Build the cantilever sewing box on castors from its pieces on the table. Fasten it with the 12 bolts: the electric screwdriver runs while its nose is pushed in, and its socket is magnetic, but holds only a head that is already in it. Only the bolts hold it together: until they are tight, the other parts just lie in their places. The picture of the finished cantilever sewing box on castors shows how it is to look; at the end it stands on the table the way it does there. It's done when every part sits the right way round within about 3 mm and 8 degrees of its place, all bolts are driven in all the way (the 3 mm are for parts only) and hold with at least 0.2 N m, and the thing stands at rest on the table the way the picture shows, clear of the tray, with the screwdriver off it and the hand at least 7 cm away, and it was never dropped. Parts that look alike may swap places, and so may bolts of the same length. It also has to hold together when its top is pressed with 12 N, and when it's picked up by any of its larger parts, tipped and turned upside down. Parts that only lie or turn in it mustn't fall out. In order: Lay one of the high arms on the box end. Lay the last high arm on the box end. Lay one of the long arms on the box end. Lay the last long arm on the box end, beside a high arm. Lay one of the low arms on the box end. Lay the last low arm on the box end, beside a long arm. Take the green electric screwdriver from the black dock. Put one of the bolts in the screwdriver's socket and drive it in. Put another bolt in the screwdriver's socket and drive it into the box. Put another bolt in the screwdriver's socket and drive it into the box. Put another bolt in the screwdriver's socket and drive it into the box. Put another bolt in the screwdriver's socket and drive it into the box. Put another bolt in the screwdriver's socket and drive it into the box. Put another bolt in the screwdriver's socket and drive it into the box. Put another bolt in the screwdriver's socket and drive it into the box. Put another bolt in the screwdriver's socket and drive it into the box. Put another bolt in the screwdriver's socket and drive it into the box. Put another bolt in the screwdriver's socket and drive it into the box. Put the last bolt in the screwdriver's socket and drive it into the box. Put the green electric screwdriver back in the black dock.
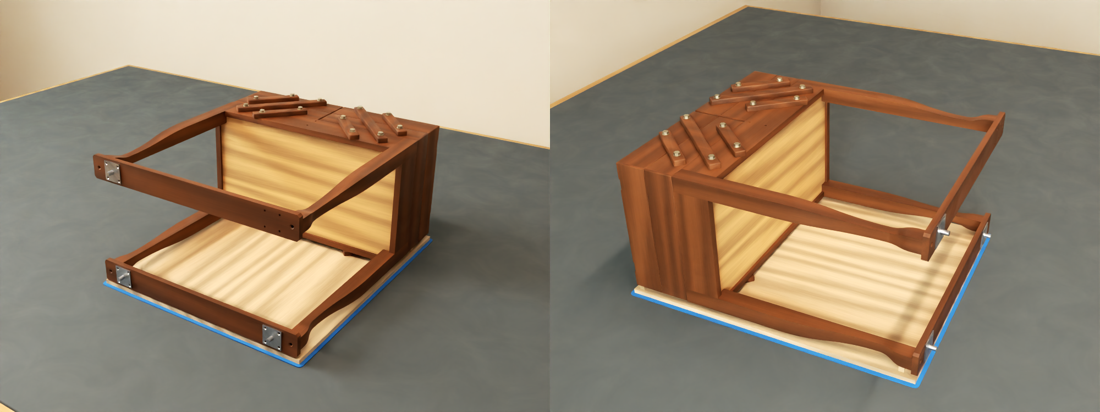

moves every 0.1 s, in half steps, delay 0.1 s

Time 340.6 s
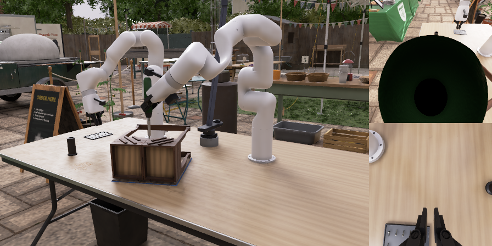C513 R379609712527594480439501421012e454496723 L469560564436564542556501583029e579497614

R460520606526500534500e520500493
R462518602526500534500
R462520600526500534500
R462520598524500533500
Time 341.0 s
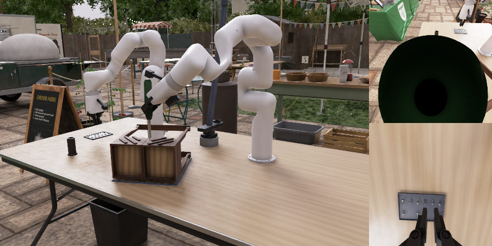C513 R371613732507600495438501421012e457495723 L469562564436564542556501583029e579497614

R467528584522500527500
R476540561517500521500
R486552533509500513500
R493550516
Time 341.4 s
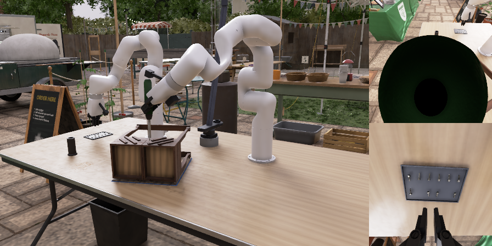C513 R364619750487599511438501422012e453496725 L469561564436564542556501583029e579497614

R498534504502500504500
R500518500
hold
hold
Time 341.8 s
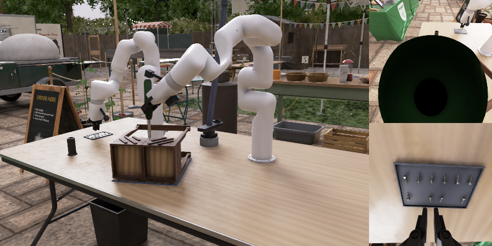C513 R364626751486598512438500422012e445497727 L469561564436564542556501583029e579497614

hold
hold
hold
hold
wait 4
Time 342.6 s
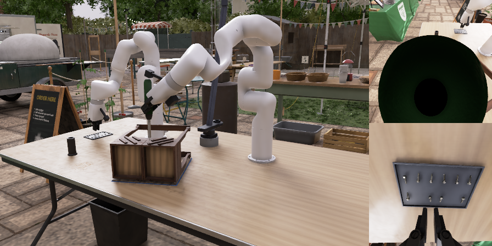C513 R364626751485598512438500422012e445497727 L469561564436564542556501583029e579497614

hold
hold
hold
hold
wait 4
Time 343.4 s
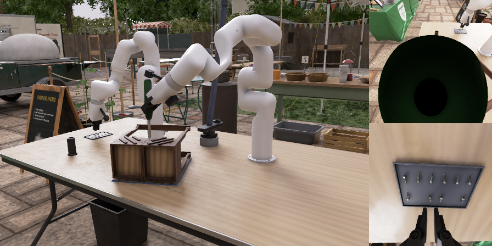C513 R364626751485598512438500422012e445497727 L469561564436564542556501583029e579497614

hold
hold
hold
hold
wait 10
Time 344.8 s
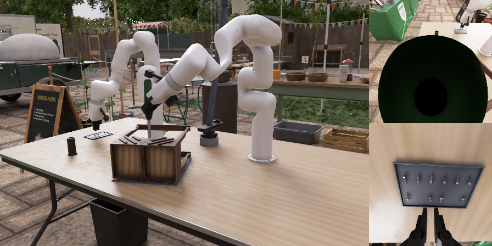C513 R364626751485598512438500422012e445497727 L469561564436564542556501583029e579497614

hold
hold
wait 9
L500502500
L498506502
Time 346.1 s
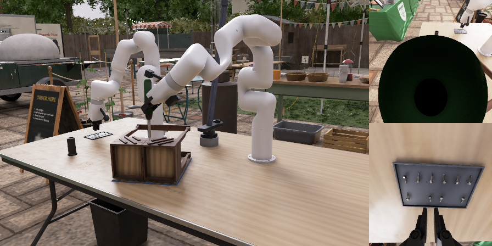C513 R364626751485598512438500422012e445497727 L469561564436564542556501583029e579497614

L498510502
L498510502
L500508500
L500508502
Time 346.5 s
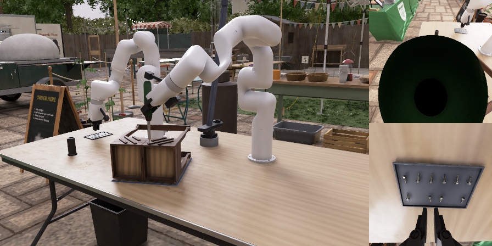C513 R364626751485598512438500422012e445497727 L468563564436564542556502583029e578497613

L502510502
L502514502
L502516502
hold
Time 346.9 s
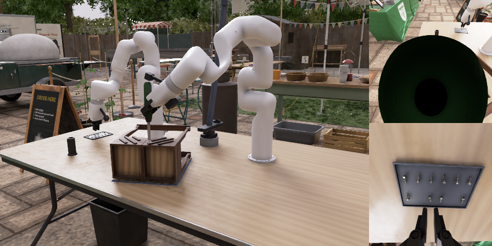C513 R364626751485598512438500422012e445497727 L468564564435564542556502583029e578497613

L502514502
L500514502
L500504500
L500508500
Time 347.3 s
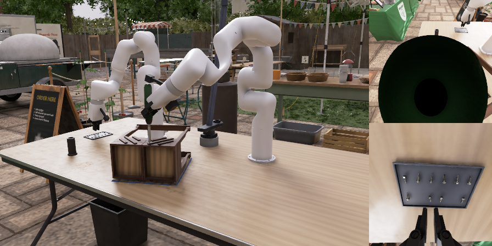C513 R364626751485598512438500422012e445497727 L469566565436564542556502583029e578498613

L500510500
hold
L500512500
hold
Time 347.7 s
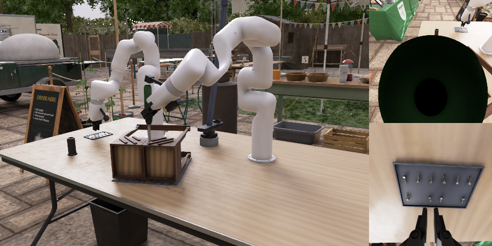C513 R364626751485598512438500422012e445497727 L468566565436564542556502583029e578498613

hold
hold
hold
hold
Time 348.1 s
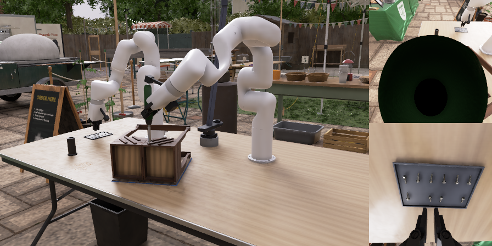C513 R364626751485598512438500422012e445497727 L468566565436564542556501583029e578498613

hold
L502510502
L500512502
hold
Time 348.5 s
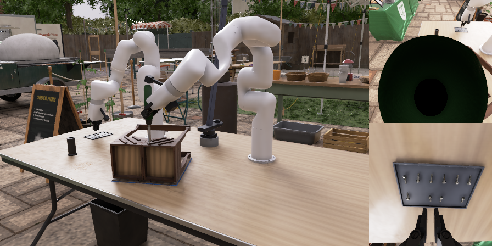C513 R364626751485598512438500422012e445497727 L468567565436564542556502583029e578498613

hold
hold
L502512500
hold
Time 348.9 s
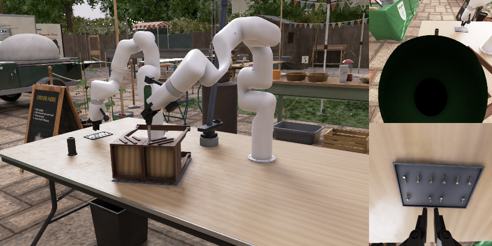C513 R364626751485598512438500422012e445497727 L468567565436564542556502583029e578498613

hold
L500512502
R500502500500498500500
R498506500500496500500
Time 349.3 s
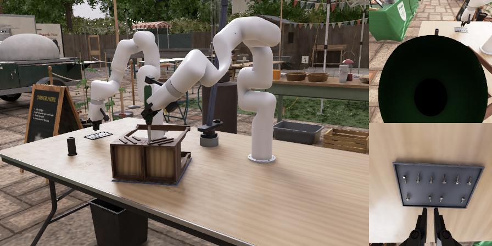C513 R364626751485598512438500422012e445497727 L469567565436564542556502583029e578498613

R498514500500494498500
R498518500500492500500 L500512500
R498522500500494500500
R500520500500496500500
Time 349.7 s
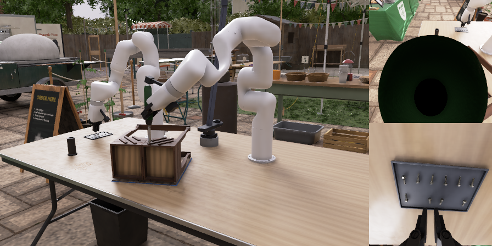C513 R364628751485598511441500419012e443497728 L468567565436564542556502583029e578498613

R498516500 L502512502
R500508500
R500506500
R500502500 L500512500
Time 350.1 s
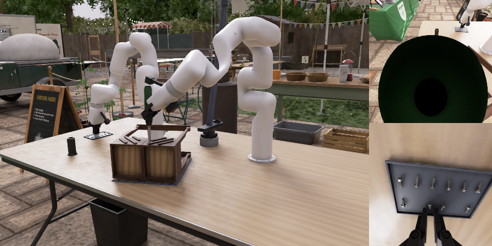C513 R364631751485598511442500418012e439498730 L469567565436564542556502583029e578498613

hold
L500514502
R500500500500500500496
hold
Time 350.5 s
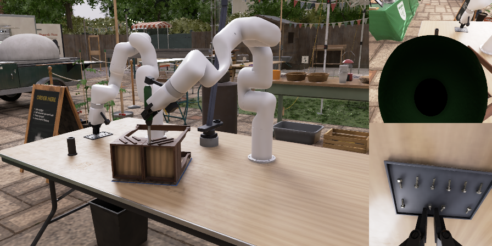C513 R364632751485598511442500418012e439498730 L468567565436564542556501583029e577498613

hold
hold
R502500498
R506500494
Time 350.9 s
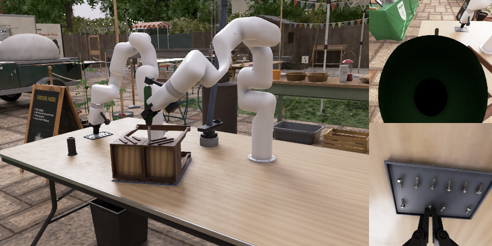C513 R364632751485598511442500418006e439498730 L468568565436564542556502583029e577498613

R510500493498500498500
R512500493496500494500
R510502495493500490500
R506504496487500481500 L502514500
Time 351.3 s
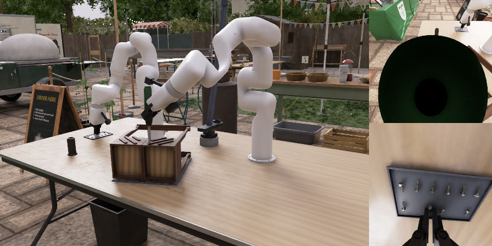C513 R365632750487599510442500418006e440498729 L468568565436564542556502583029e577498613

R502504498485500479500
R502504496491500487500
R502504496
R504504498
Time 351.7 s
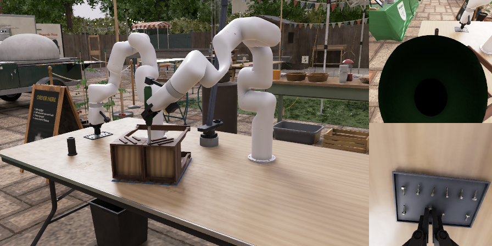C513 R366632749498600501443500418006e438498730 L469568565436564542556502583029e577498613

R504504496500500498495
R506506496
hold
R506504498500500500500 L500514502
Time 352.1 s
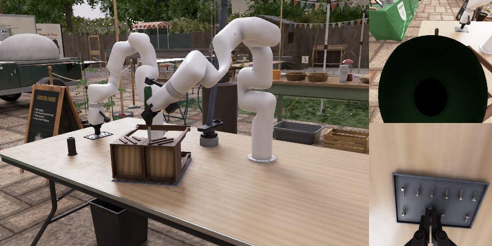C513 R366633749499600501442500418002e438498730 L468568564436564542556502583029e577498612

hold
hold
hold
hold
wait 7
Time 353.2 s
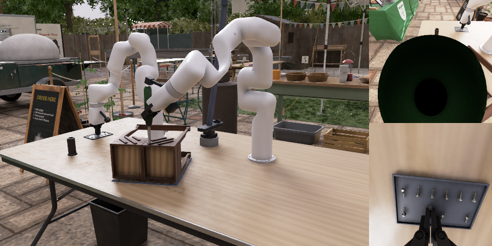C513 R367633748498600501442500418002e438498730 L468568565436564542556502583029e577498612

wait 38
R504500500 L502508502
R504488500 L502498502
R504470494498500498500 L500482502
R503450482496500496500 L498468506
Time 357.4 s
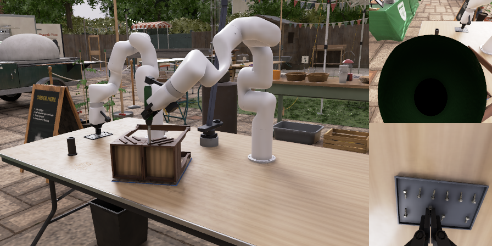C513 R368631748499600501442500418002e439498730 L468567565436564542556502583029e578498613

R512450461493500490500 L487454517
R524458433487500481500 L470452536500502500500
R533472412482500473500 L453474557500504498500
R538476400480500471500 L440482573500506500500
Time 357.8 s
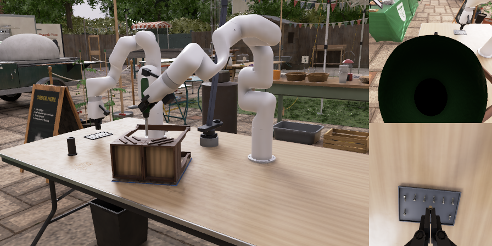C513 R371622738508600494442500418002e448496725 L465560570437564543557501582029e579497615

R538476394478500469500 L429478582500506502500
R540476394478500469500 L429484584500506500500
R538476394476500469500 L427484586500506500500
R538476394476502469500 L427482586500506502500
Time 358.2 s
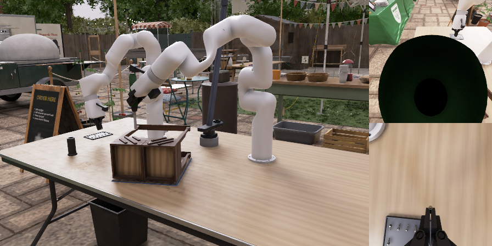C513 R379617717528594480442500419002e449496723 L450557586439565546560501580029e575498615

R538474392476502469500 L427482584500504502500
R538474394478500469500 L429484582500504500500
R538474394476500469500 L429482584500506500500
R540476394476500467500 L433484580500506502500
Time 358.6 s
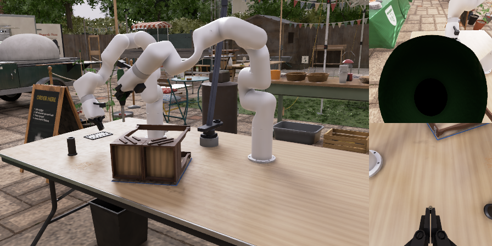C513 R387612696546582467442500419002e445497723 L435554604441565548563501577029e569499615

R540476394476502469500 L440490569500504502500
R538476396478502469500 L455496553
R538476398478502469500 L470506534
R538474394478500469500e450516501 L485516517
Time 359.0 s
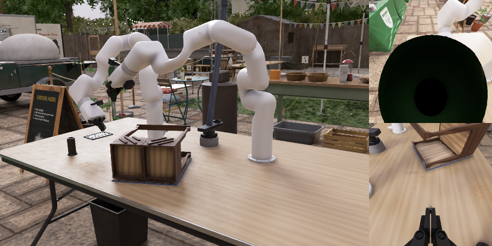C513 R394608677560566456441500419002e438498722 L425552617442565550566501575029e561502614

R538474394478500469500 L496520506500502500500
R536472396476502469500
R538474394476502469500
R536474396478502471500
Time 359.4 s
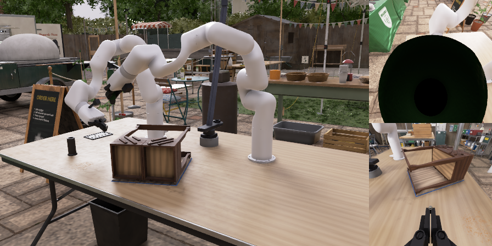C513 R403602652574541446441500419002e428502721 L423556619442564550566501575029e559503614

R538474398480502471500
R540474400480500473500
R541478416483502479500
R546480429489502485500
